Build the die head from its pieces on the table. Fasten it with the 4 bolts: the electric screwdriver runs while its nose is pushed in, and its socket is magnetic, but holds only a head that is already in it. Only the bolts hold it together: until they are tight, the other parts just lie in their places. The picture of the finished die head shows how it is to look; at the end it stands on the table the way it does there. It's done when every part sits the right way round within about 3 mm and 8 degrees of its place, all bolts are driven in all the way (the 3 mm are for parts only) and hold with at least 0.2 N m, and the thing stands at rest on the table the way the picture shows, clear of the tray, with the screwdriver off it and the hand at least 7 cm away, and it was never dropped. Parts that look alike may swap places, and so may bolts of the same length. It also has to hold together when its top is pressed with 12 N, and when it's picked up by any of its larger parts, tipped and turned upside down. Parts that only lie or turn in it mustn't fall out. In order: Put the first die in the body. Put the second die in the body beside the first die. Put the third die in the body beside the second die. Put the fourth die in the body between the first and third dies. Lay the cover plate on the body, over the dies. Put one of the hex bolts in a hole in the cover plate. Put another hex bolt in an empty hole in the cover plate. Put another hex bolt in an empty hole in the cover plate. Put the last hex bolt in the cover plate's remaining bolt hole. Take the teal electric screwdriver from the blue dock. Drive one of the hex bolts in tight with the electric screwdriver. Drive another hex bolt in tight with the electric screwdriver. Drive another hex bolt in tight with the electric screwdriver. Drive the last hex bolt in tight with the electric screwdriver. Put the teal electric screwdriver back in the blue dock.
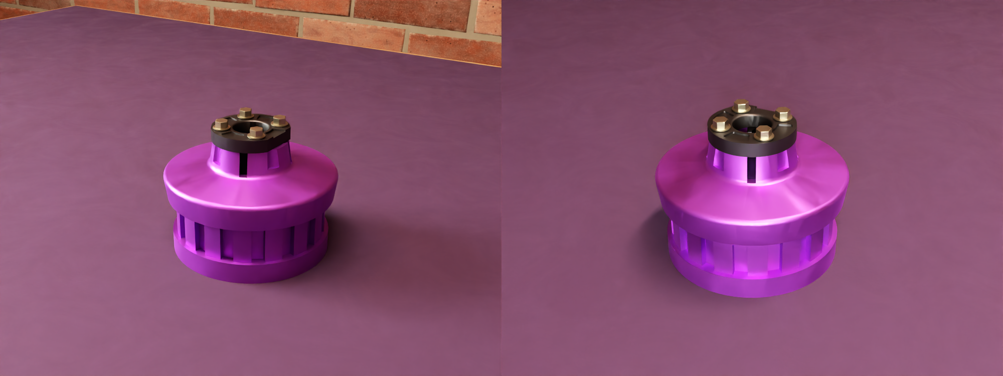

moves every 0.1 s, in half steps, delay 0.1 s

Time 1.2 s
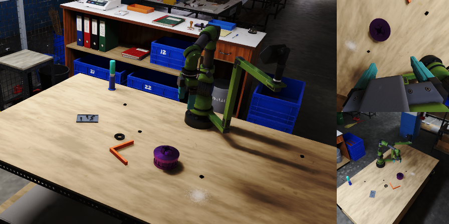C528 R530667589501600500465500594094e559604661

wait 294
R501498502500500500462
R509490506497498495500
R519478512494496487500
R536456520488494477500
R551438530485492467500
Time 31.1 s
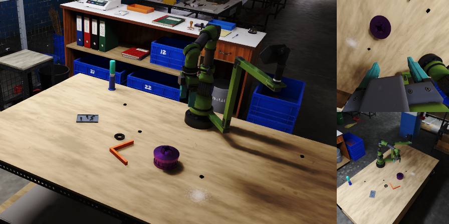C528 R534664591508600497463505593064e560604666

R562426537480488463500
R567420537474484462500
R568416538473480463500
R570414539471478464500
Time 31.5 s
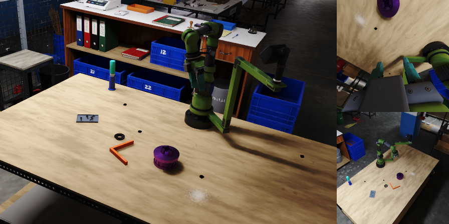C528 R545649598532593484460528587056e564604675

R569414537469478468500
R569416537468476470500
R570416539466474474500
R570418542465474477500
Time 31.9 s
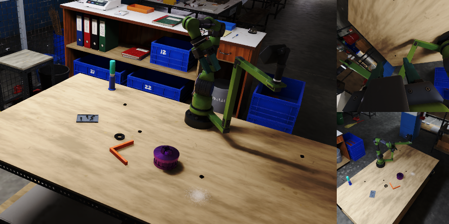C528 R561630606557577472457558569056e568605687

R570424546467474480500
R569428549467472485500
R575436550469472491500
R581446549469472495500e503520547
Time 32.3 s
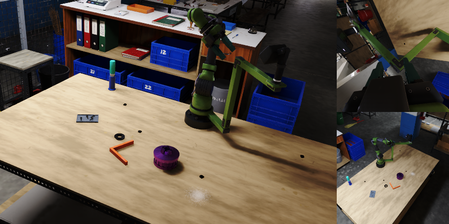C528 R576613616573559467455579542056e570609698

R587460548469472500500
R592472547472474503500
R593484542475476508500
R594494536476476515500
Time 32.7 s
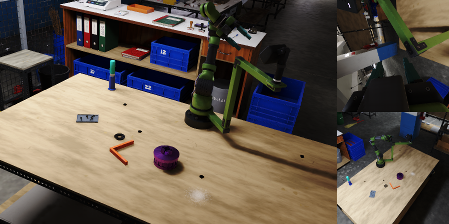C528 R595604627580552470450585513056e573614708

R598508530479478520500
R598522523480480521500
R598534515481482523500
R596542512483484526500
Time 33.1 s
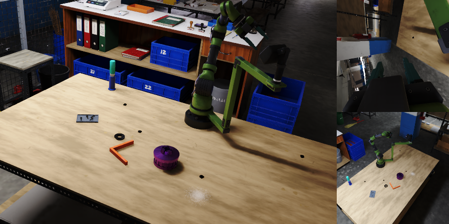C528 R617605634577558474438578490056e577617712

R593548507484484528500
R590554502485486530500
R585560498485486530500
R579566492485486530500e545510489
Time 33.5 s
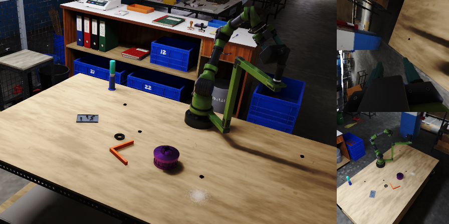C528 R637616636566571475425560473056e584619712

R574570488488486531500
R570576484488484531500
R565580480488484531500
R561582477490484530500
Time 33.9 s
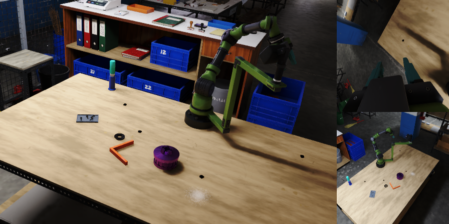C528 R656634633549584475417535457056e596622708

R557584475492482529500e554516470
R553588472493480530500
R550592470494478529500
R545592470495478526500
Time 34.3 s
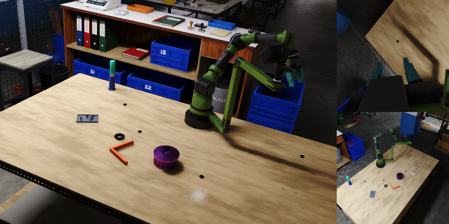C528 R667651629534591475418516445056e605624702

R541592471497476525500
R537592468499474526500
R533592466500472523500
R531594467502470522500e551542453
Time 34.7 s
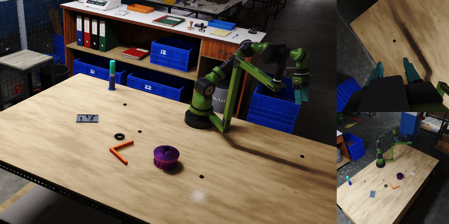C528 R677671622519596479428499430056e617630693

R526596466505468520500
R522598463507468519500
R519596463510464517500
R516594465513462513500
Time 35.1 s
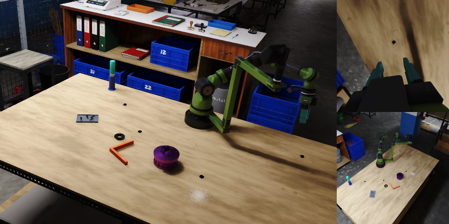C528 R683693615508599485448492415056e627639682

R512592465513460511500
R508592467514462508500
R505584474510470505500
R504572484507480503500
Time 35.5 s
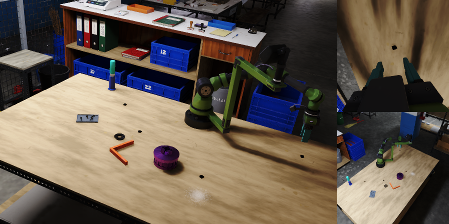C528 R686714608501600497476498403056e633649666

R503558493504490500500
R502546496
R501534497500500500500
R499522498
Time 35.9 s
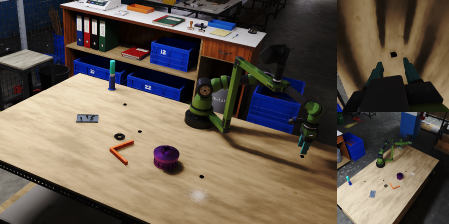C528 R686727605500600501485501401056e636656662

R500510500
hold
hold
hold
hold
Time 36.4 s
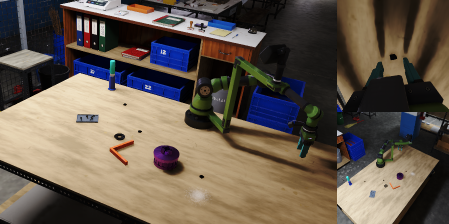C528 R686730605500600501485501401056e636657662

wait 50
R500500500500500500497
R499504498
R498508497
R496514498500500500497
R495520499500500500497
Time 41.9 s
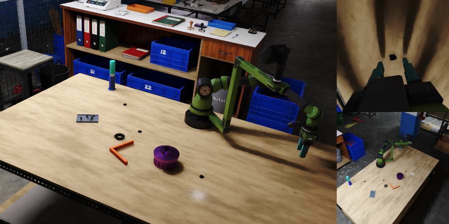C528 R686731605500600501485501401053e636658661

R496520498
R499516498500500500497
R500510500
R498506501500500500497
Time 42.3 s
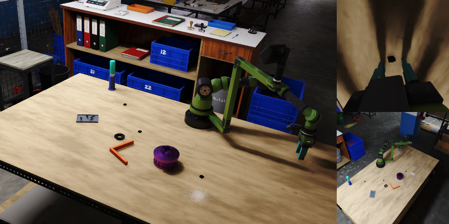C528 R685735604500600501485501401047e637659661

hold
R498502501500500500497
hold
R500502500501502502497
